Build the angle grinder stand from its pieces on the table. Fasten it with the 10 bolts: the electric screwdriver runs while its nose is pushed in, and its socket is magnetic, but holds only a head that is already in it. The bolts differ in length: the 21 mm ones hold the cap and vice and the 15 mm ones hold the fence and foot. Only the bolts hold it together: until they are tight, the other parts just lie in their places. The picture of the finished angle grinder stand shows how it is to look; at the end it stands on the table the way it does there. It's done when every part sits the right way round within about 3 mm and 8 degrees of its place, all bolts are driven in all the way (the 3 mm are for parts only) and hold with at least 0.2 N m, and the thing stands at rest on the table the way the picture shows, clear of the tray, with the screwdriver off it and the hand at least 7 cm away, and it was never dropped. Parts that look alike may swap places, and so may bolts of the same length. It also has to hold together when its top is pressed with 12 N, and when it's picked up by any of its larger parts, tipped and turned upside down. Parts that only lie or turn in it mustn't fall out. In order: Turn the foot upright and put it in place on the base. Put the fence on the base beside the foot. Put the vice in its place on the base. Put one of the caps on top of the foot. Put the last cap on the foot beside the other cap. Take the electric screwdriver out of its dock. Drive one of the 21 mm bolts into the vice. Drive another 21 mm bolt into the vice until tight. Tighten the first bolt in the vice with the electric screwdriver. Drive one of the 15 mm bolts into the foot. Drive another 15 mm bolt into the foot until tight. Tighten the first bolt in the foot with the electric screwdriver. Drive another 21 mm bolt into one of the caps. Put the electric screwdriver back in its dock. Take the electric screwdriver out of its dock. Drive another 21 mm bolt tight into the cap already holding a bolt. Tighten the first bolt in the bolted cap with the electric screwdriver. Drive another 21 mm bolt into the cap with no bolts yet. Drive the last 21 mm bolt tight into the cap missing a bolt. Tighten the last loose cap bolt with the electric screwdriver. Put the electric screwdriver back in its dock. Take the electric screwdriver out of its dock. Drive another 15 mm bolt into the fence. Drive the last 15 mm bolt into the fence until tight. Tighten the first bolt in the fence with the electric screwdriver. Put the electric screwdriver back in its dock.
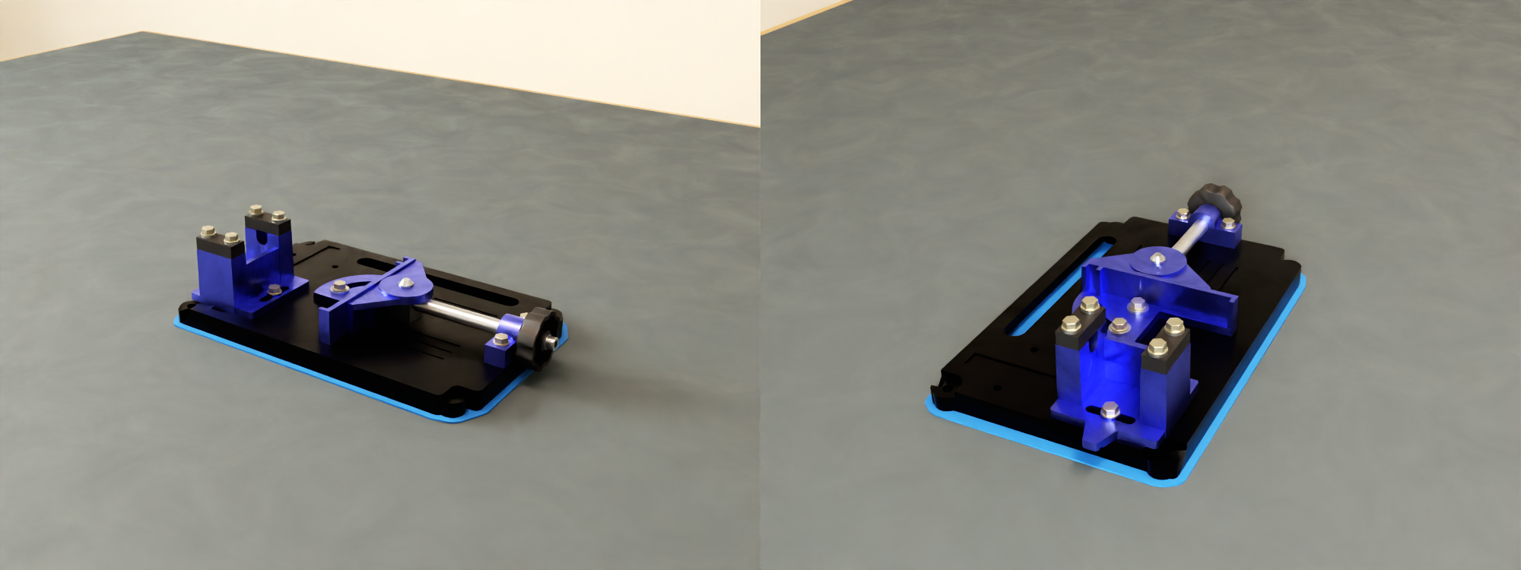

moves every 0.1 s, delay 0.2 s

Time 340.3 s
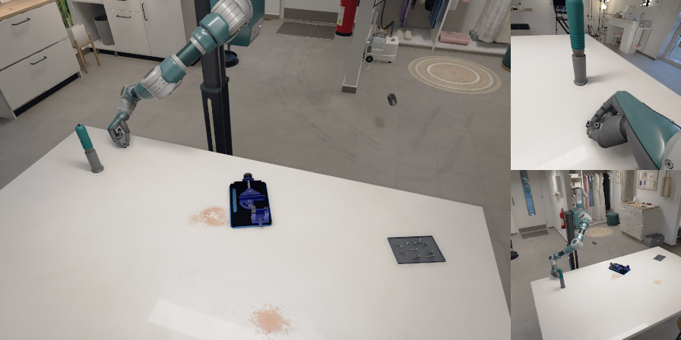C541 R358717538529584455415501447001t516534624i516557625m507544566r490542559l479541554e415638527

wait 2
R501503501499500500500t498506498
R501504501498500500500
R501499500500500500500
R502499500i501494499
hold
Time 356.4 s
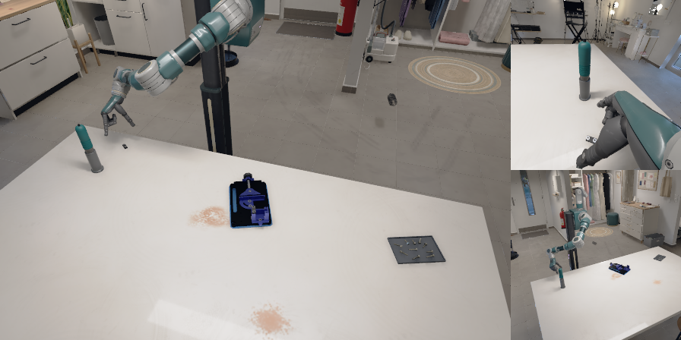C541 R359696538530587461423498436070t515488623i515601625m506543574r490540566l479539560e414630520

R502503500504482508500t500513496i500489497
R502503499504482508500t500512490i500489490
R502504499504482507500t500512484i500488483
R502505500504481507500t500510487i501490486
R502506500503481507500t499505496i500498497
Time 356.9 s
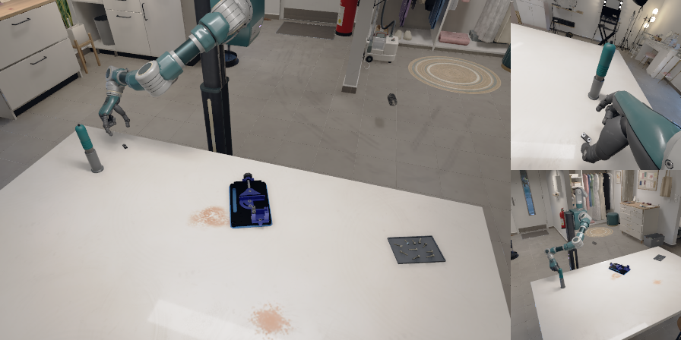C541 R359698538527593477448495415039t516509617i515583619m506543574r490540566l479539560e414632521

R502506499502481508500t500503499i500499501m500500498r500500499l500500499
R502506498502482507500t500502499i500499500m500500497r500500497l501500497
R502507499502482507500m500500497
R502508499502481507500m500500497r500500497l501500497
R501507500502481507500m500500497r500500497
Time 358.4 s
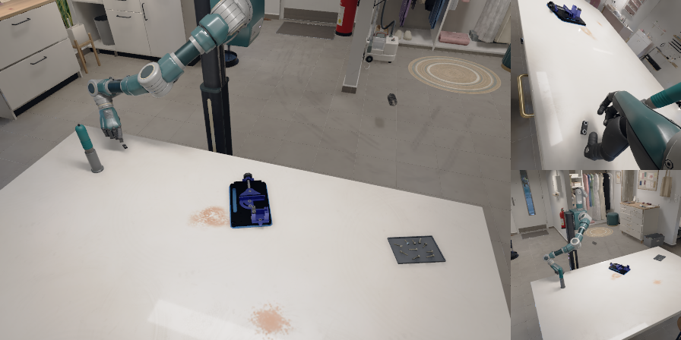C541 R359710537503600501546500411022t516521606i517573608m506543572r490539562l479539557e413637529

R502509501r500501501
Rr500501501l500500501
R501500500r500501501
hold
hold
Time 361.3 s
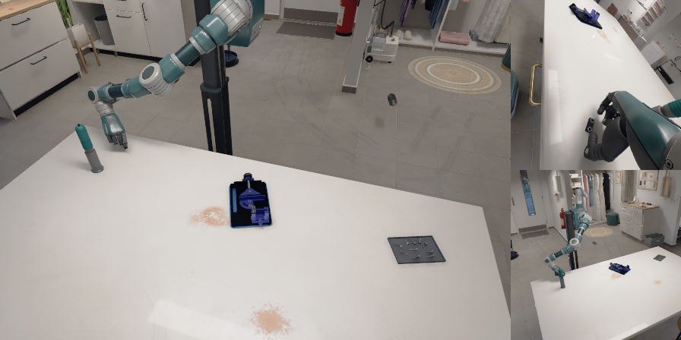C541 R359716537500600502556501417023t516520606i517573608m506543575r490540566l479539559e413639532

R501505500500495501500
R501505500
R502505500500498500500
R502505501
R502504501
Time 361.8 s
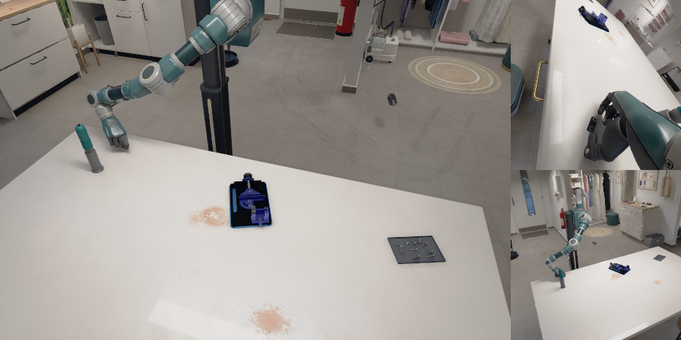C541 R359719536500600501561501421023t516520606i517573608m506543575r490540566l479539559e412639535

R501503501
R501502500
R501502500
R501501500
R501501501
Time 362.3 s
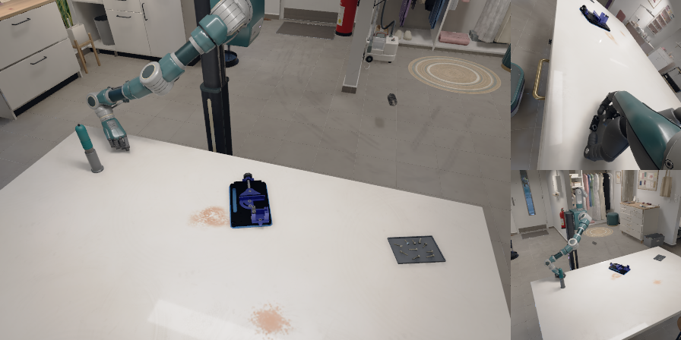C541 R359721537500600501562501421023t516520606i517573608m506543575r490540566l479539559e412640537

R502499501i499500500
hold
hold
hold
hold
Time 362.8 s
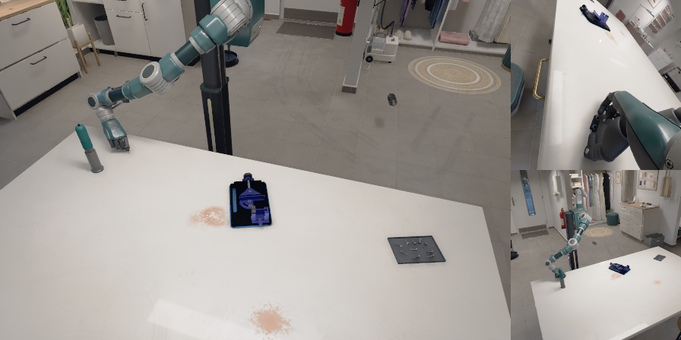C541 R359721537500600501562501421023t516520606i516573607m506543575r490540566l479539559e412640537

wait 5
Rt500503500i500498500
Rt501505500i501495500
hold
Ri500495500
Rt500502500i500495500
Ri500495500
Rt500499500i500500501
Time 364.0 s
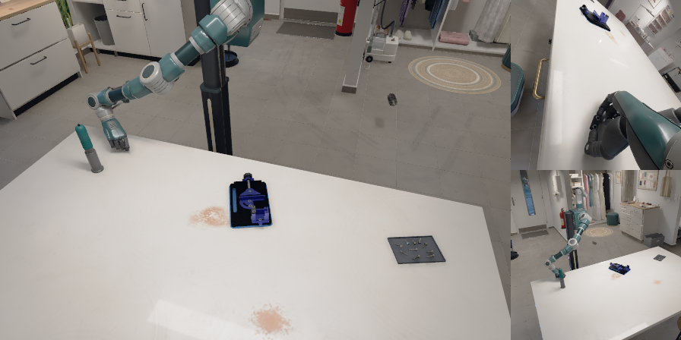C541 R359722537500600501562501421015t517526606i517567608m506543574r490540566l479539559e412640537

R501499501t500500499i500499499m500500499
Rt500503499i501497498m500500497r500500498l500501498
Rt500505498i501495497r500500497l501500497
Ri501495498m500500497l501500497
Rt501506498i501494498m500500497r500500497l501500497
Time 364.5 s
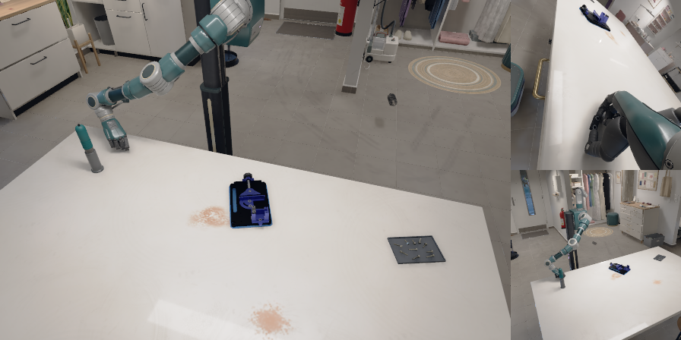C541 R358722537500600501562501421013t517526606i518566607m506543572r490540564l479539558e412640537

Rm500500497r500500497
Ri501493498m500500497l500500498
Rm500500497r500500497l500500498
Rm500500497l500500498
Rm500500497r500501497l500501498
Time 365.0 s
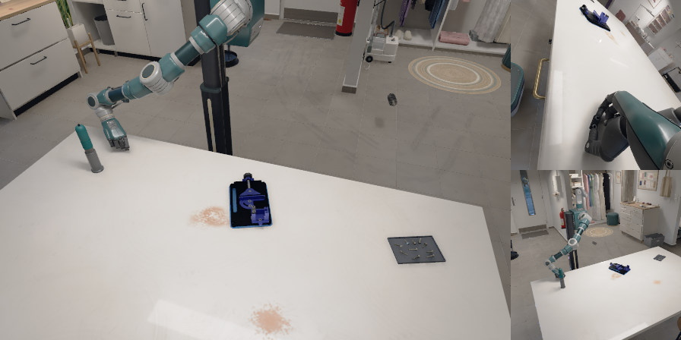C541 R358721537500600501562501421013t518527606i518566608m506544567r491540560l479539554e412640537

Rm500500497
Rm500501498l500501499
Rr499501499
Rm500501499l500501499
Rr499501499
Rr500502499l500501499
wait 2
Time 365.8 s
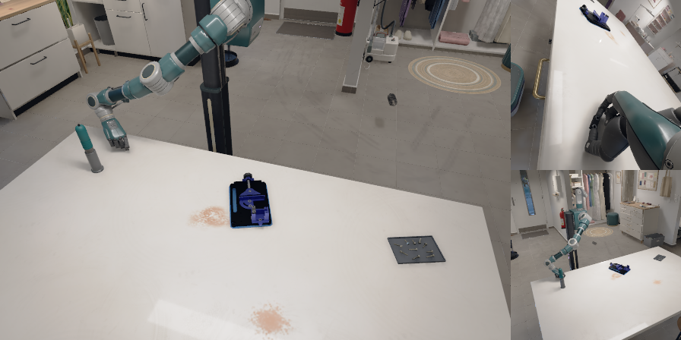C541 R358721537500600501562501421013t518527606i518566608m506545563r490543556l478542551e412640537

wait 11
R502495500
R502490500
R502483500500501500500
R502478501501502501500
R504470499503506502500t499505498
R508464496506510503500e510482457
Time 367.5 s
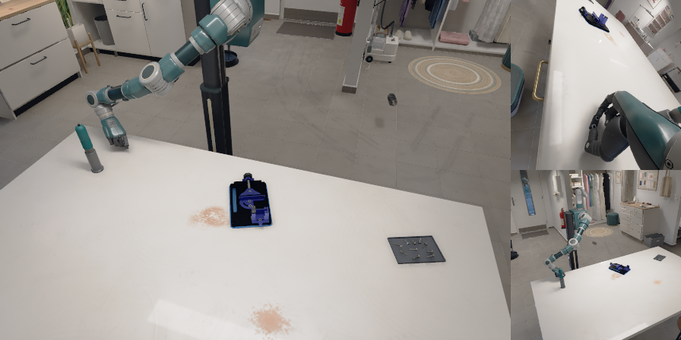C541 R359717537500600501561501421013t518527606i518566608m506545563r490543556l478542551e413638532

R514459490508514503500e514471446
R522458485510516503500
R529459481511516502500
R533462478512516501500e530460447
R536466476512516500500
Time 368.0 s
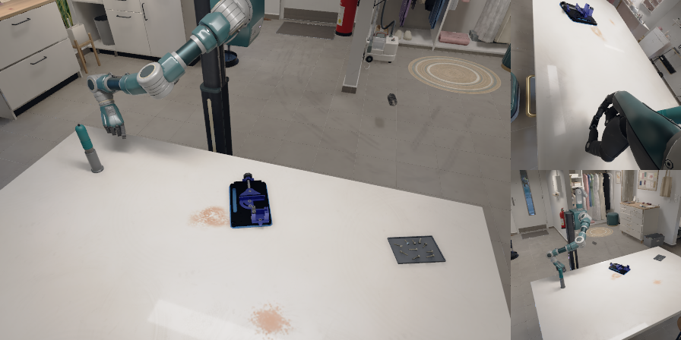C541 R365698532496599513543514411013t517527607i518566608m506545563r490543556l478542551e422626506

R539469473512515499500
R542473472512513499500t501505498
R544476471511512498500
R544478472511510498500
R544479473511509498500
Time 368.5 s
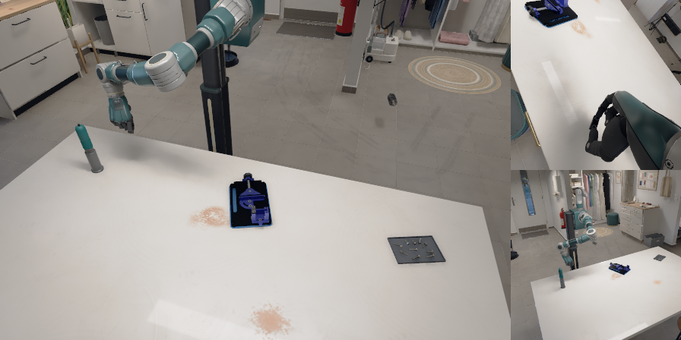C541 R382684521501595531521530407013t517527607i518566608m506545563r490543556l478542551e437607487

R544480472511508497500
R544482470510507497500
R544485468509505497500
R544487468509504497500
R544489469508502497500e534468503
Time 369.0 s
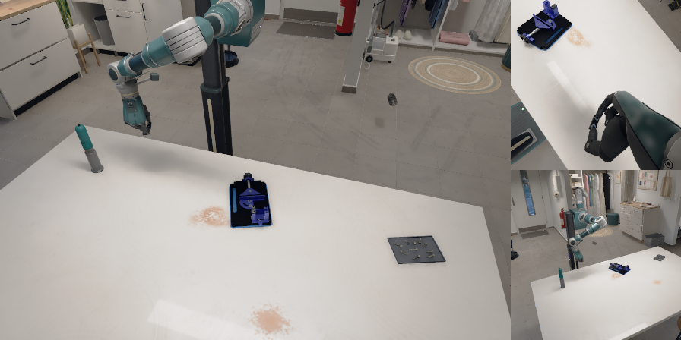C541 R406673506511587548507548412013t518527607i518565608m506545563r490543556l478542551e461574478

R543491469507501497500
R544492469506501497500
R545492469506500498500
R547494469505499498500
R548495469504498498500
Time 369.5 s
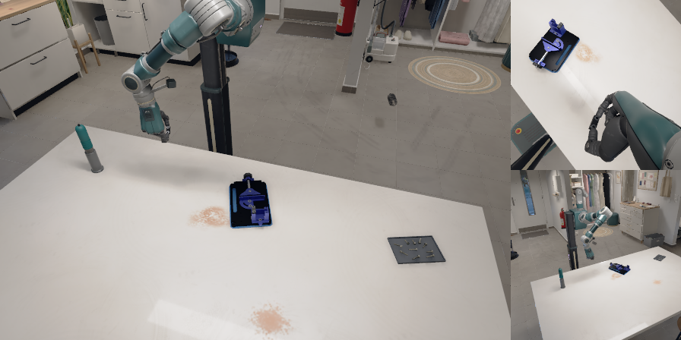C541 R429668490517579559507558419013t518527607i518565608m506545563r490543556l478542551e477560481

R548496469502497499500
R546497471501496499500
R546498472499496500500
R545498472498496500500t499505497
R546500471496496500500
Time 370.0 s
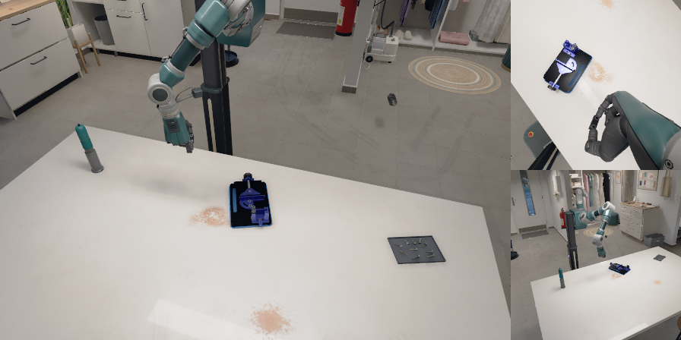C541 R450666476515576563512562423013t518527607i518565608m506545563r490543556l478542551e488554484

R546503470495495501500
R545505471494495502500e513498505
R545506472492496502500e505495504
R544508472490497502500e499495503
R544510472488497502500
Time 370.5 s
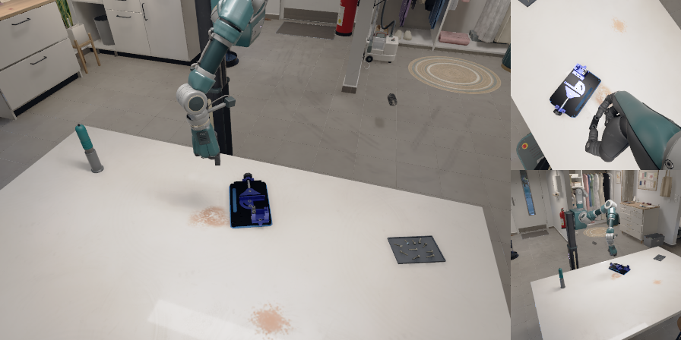C541 R475667459507581559517557420013t517527607i518566608m506545563r490543556l478542551e499551488

R543514472486498503500e502504499
R543517473484499503500
R539521476483500503500
R533524480482501503500
R526527484482503502500e424526475
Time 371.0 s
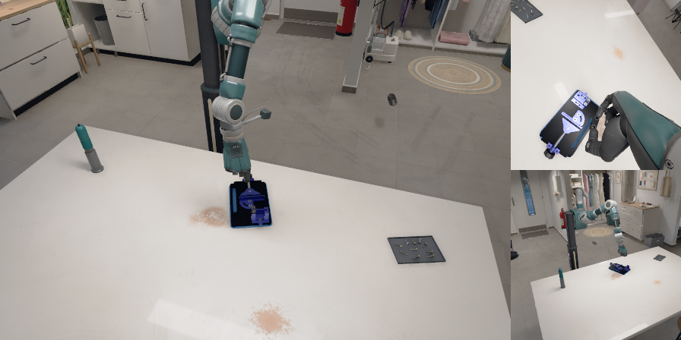C541 R498675443501592539519538409013t517527607i518566608m506545563r490543556l478542551e499552488

R521530488483504501500e411546474
R519532490483505500500e423565478
R515535495484505500500t500504498
R511534498485505500500
R504532501490503500500
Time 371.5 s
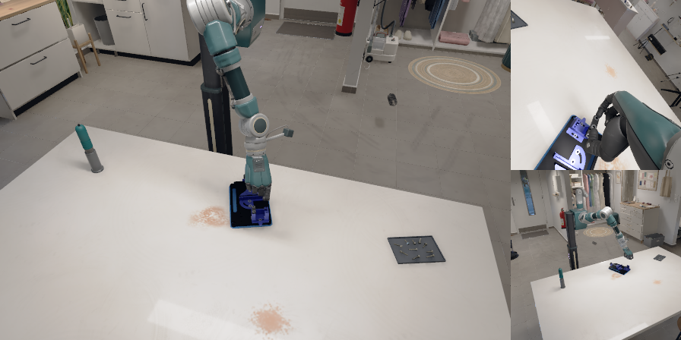C541 R510690434500599511512511401013t517527606i518566608m506545563r490543556l478542551e466573478

R499527502
R497521502
R498516502
R499508502
hold
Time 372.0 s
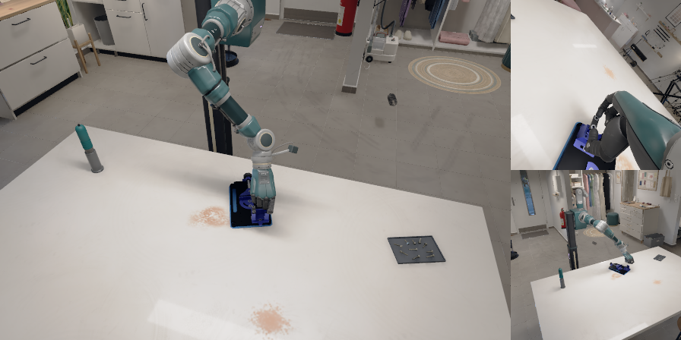C541 R512703432500600500508500400013t517527607i518565608m506545563r490543556l478542551e454597478

hold
hold
hold
hold
hold
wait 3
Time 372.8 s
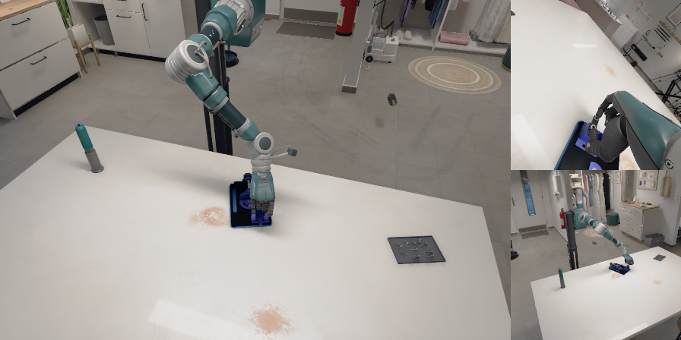C541 R512705433500600500508500400013t517527607i518565608m506545563r490543556l478542551e454598478

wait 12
Rt501504498
hold
hold
hold
Rt499505498
hold
hold
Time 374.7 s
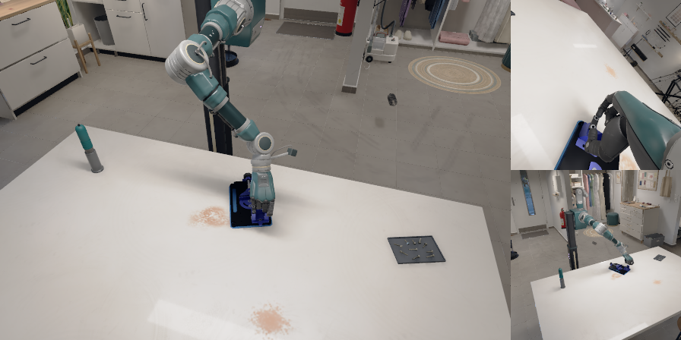C541 R512705433500600500508500400013t518527607i518565608m506545563r490543556l478542551e454598478

hold
hold
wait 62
R499499502500500499500
R498500503500501496500
R497501505500501494500
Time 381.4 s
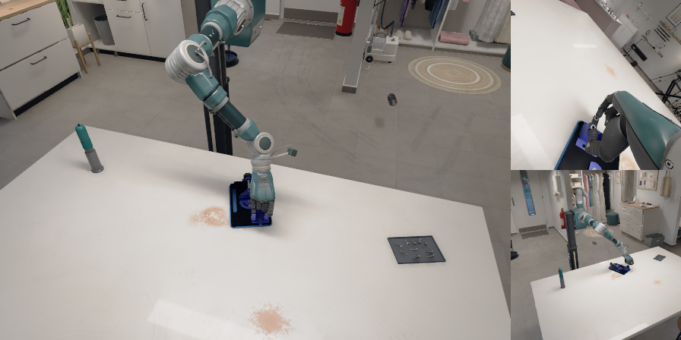C541 R512705433501600500508500400013t518527607i518565608m506545563r490543556l478542551e454598478

R496501505500500493500
R496501505501500493500
R497501504501500493500t501505497
R497502504501501495500
R497501503
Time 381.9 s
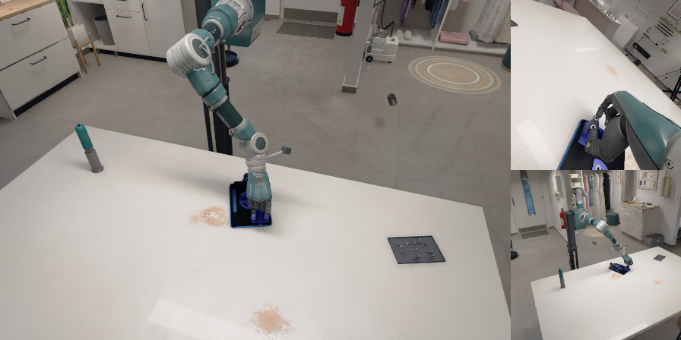C541 R511706434512599501508500400013t518527607i518565608m506545563r490543556l478542551e456592477

R498501502500500499500
hold
Rt499505497
hold
hold
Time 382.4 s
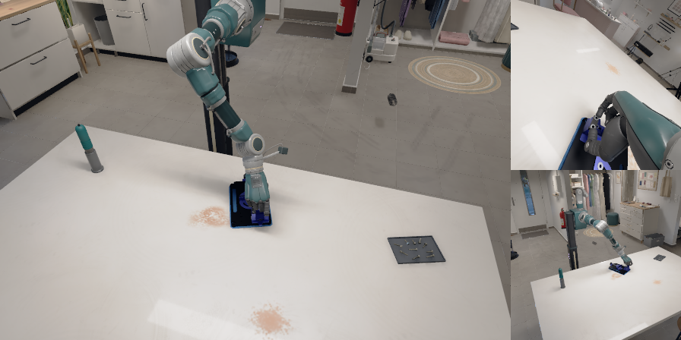C541 R511707435514599501508500400013t519527607i518565608m506545563r490543556l478542551e456592478

hold
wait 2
R499500501
R499501501
R499502501
R499501502
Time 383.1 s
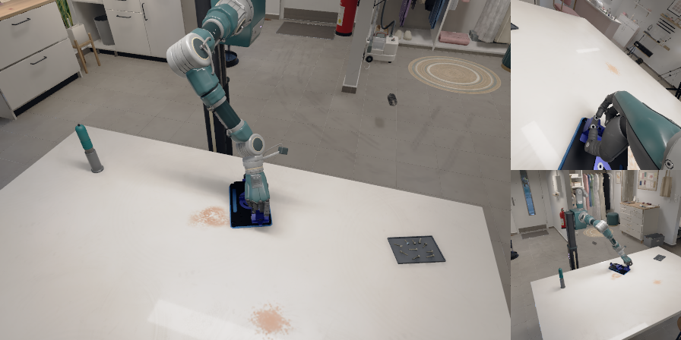C541 R510707435514599501508500400013t518527607i518565608m506545563r490543556l478542551e456593478

R499501502
R499501502
hold
R499499501
hold
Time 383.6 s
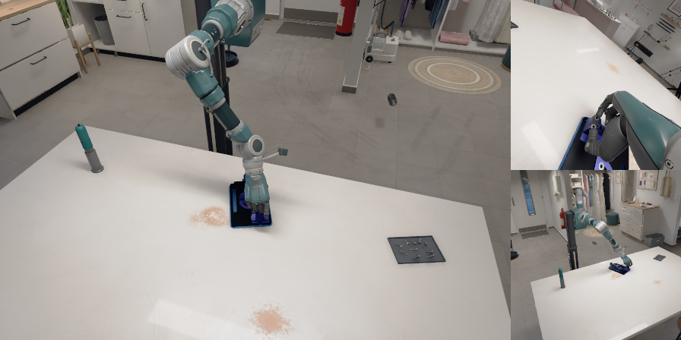C541 R510708435514599501507500400013t518528606i518566608m506545563r490543556l478542551e455594478

hold
R499499502
hold
Rt499504498
hold
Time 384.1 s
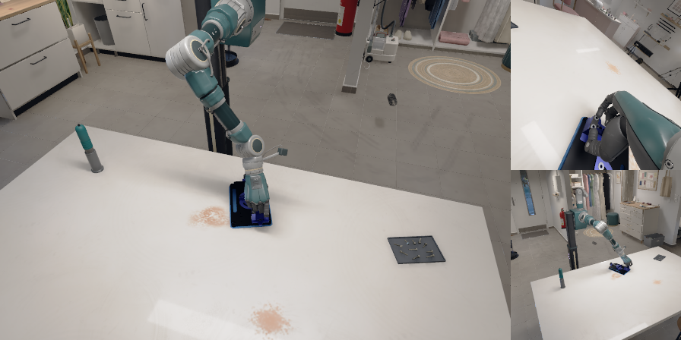C541 R510708435514599501508500400013t518528606i518566608m506545563r490543556l478542551e455594478

hold
hold
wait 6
Rt500503499i501495498
Rt500501500i500499500
Rt500499500i500501500
